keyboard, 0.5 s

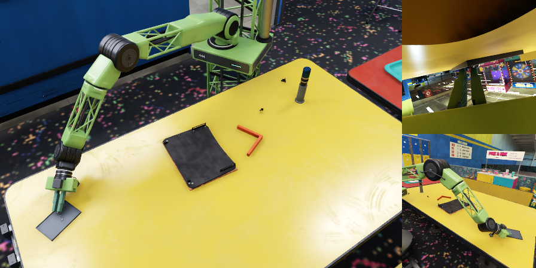R -605 1197 697, -10 45 -89, 99 0 -12, 9. Base. Camera 1971, -2 73 68, 100 3 0

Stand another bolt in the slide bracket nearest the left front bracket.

> d1 f4 s2
